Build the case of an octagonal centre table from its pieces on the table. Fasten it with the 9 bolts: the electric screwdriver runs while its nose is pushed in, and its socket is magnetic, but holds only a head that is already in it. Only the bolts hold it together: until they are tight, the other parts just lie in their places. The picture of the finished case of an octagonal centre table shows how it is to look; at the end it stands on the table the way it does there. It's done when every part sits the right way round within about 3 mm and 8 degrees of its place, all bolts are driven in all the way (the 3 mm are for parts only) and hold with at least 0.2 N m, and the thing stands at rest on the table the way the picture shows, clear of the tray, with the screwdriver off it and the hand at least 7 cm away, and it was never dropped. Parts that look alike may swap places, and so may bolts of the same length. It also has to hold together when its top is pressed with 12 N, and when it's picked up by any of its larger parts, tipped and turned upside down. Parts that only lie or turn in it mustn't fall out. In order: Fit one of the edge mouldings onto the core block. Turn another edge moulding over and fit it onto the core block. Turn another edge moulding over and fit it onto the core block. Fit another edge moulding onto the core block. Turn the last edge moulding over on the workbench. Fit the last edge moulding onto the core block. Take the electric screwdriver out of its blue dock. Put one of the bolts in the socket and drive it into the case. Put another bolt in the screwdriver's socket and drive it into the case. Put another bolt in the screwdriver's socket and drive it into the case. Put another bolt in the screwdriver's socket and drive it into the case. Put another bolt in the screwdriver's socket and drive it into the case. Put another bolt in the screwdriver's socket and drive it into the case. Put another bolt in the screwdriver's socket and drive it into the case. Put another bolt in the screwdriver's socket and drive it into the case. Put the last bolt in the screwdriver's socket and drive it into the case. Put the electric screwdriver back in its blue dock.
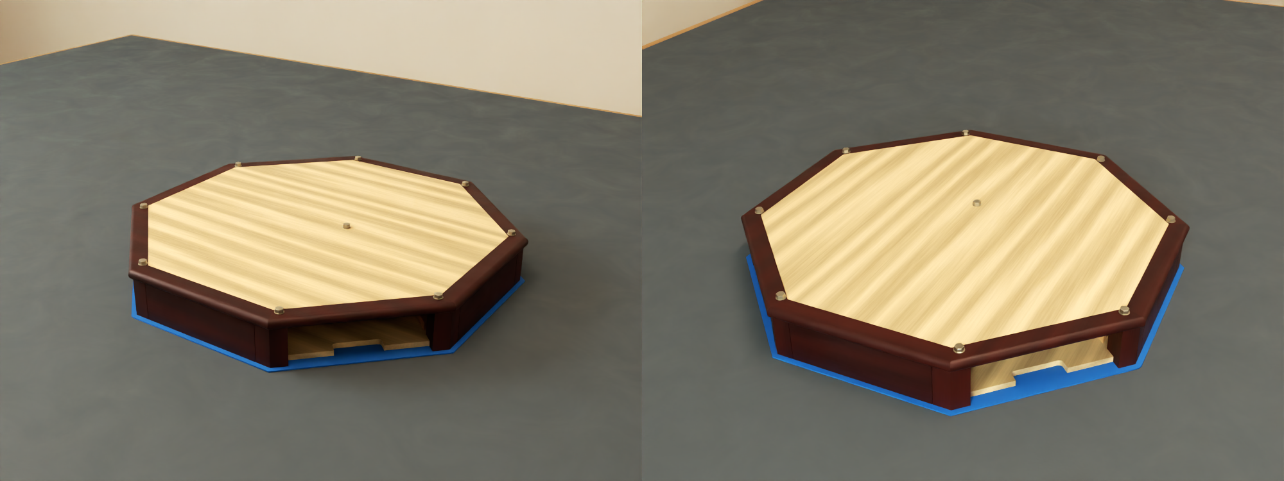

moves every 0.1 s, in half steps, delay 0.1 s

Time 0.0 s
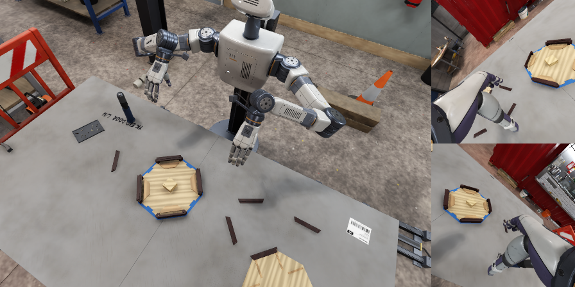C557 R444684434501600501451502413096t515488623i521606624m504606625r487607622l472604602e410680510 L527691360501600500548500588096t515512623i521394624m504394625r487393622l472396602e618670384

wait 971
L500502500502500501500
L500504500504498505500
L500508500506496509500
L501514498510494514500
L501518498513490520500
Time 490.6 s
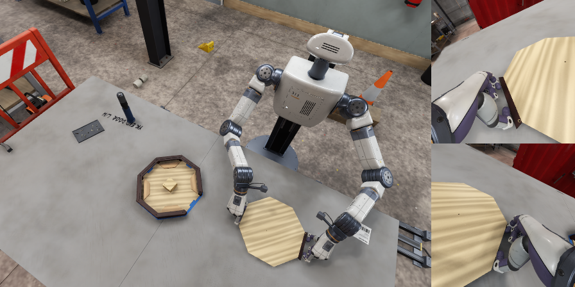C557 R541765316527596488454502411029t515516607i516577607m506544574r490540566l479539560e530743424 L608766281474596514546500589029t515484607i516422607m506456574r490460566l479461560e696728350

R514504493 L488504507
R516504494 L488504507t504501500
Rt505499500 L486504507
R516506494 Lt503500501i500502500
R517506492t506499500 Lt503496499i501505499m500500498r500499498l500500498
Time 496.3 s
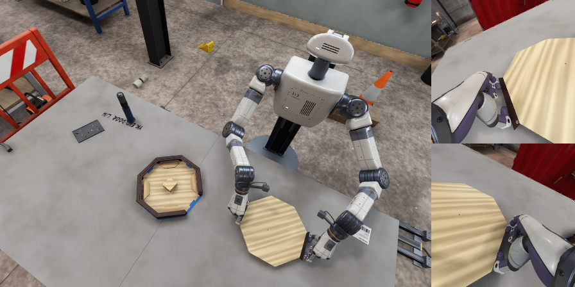C557 R542758316526596489454502411030t515516607i516578607m506544574r490540566l479539560e532742421 L607760281474596513544500590027t513481606i516422608m506456572r490459565l479461559e694730350

R518458495t508498500 L485456512
R517476492t503502500i500497499m500500499
Rt502505500i501495499m500500497r500500497l500500498
R516494494t502507500i501493499l501500497 L483496511
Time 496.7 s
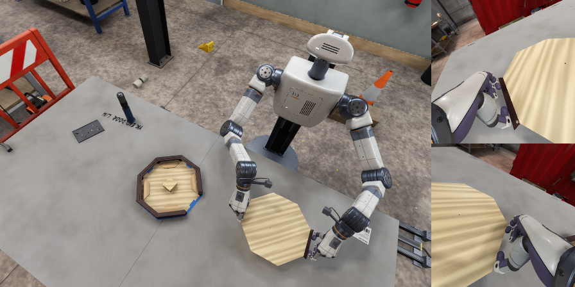C557 R542750316526596489454502411030t514516607i516578607m506544574r490540566l479539560e530738419 L608751282474596513544500590027t513481606i516422607m506456572r490459565l479461559e693727349

Rt503506500m500500497r500500497
Rt503505499i501495499m500500497r500500497l501501497
Rt503501499i500498499m500500497r500500497
Ri500499500m500500497r500500497l500500498
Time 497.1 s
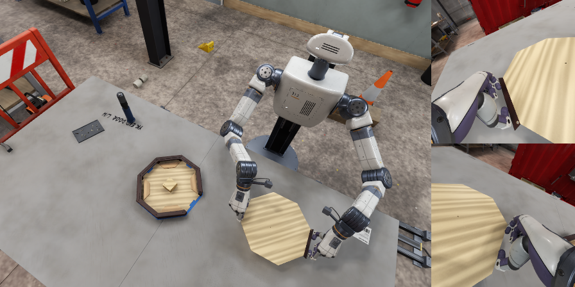C557 R541749316526596488452502412024t513520607i516575607m506544570r490540562l479540556e530738419 L607751282474596513544499590027t513482607i516423607m506456572r490459565l479461559e694727349

Rt503499500m500500497r500501498l500500498
Rt503498500i500500501m500500499l500500499
Rm500500501r499501501l500500501
Ri500501500m500500502r499500502l500500502
Rm500500503r500500503l500500502
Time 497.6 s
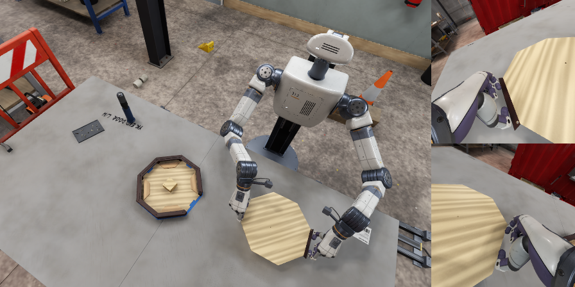C557 R541749316526596488452502412025t513520606i516575607m506544567r490541559l479540554e530738419 L607751282475596513544499590027t513482606i516423608m506456572r490459565l479461559e693727349

Rt503498501l500500502
Rm500500502r500500502
Ri500501501m500500502l500499501
Rr500500501l500499501
Rr500500501
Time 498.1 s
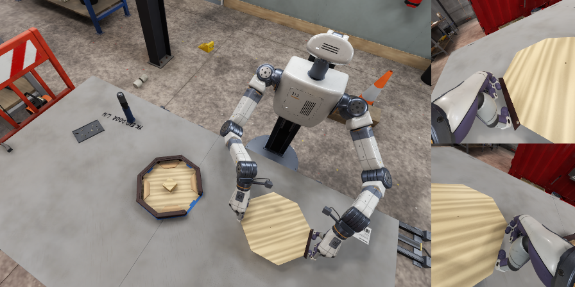C557 R541749316526596488452502412025t513519606i516576607m506544571r490541563l479539557e530738419 L607751282474596513544499590028t513482607i516423607m506456572r490459565l479461559e693727349

Rm500500501
Rr500500501
Rl501500501
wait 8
B500498499
B500491496
B500481492
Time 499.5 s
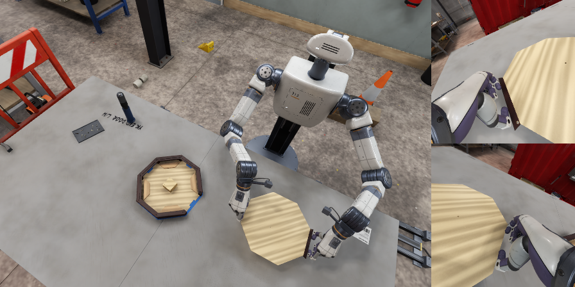C557 R541749316526596488452502412025t513519606i516576607m506544572r490541564l479539558e529738419 L607751282474596513544499590028t513482607i516423607m506456572r490459565l479461559e693727349

B500470488
B500460483
L481496511 B501451479
B502444476
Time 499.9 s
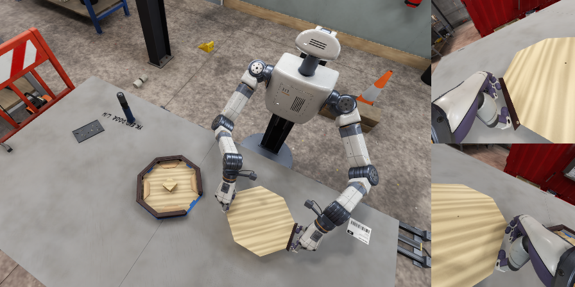C557 R523749327525596487448502415025t513519606i516576607m506544572r490541564l479539558e518738428 L587751290475596514548499588028t513482607i516423607m506456572r490459565l479461559e679727352

B503439475
B504434473
R515498495 B506433472
B508432471
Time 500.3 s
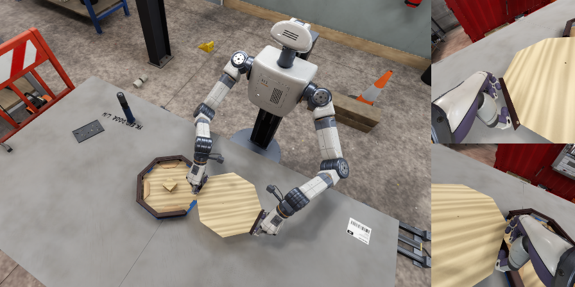C557 R488749347525596485442502419025t513519606i516576607m506544572r490541564l479539558e492738448 L549751306476596516555499584028t513482607i516423607m506456572r490459565l479461559e647727361

B508434472
B509437473
B510444476
B509450478
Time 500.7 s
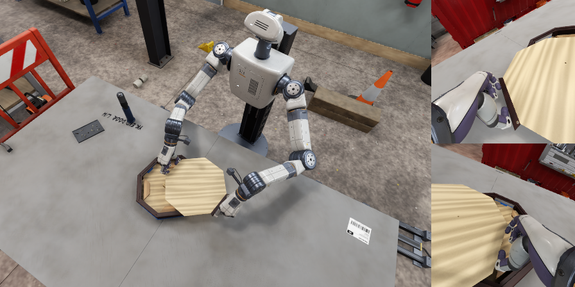C557 R452749370524596483435502424025t513519606i516576607m506544572r490541564l479539558e465738471 L510751324478596518561499579028t513482607i516423607m506456572r490459565l479461559e612727371

B509458481
B508467486
B505478490
B503488495
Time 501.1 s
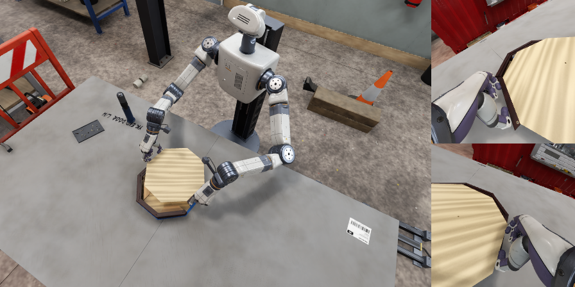C557 R430750385523596482431502427025t513519606i516576607m506544572r490541564l479539558e447738486 L486751335479596519565499576028t513482607i516423607m506456572r490459565l479461559e588727378

hold
hold
hold
hold
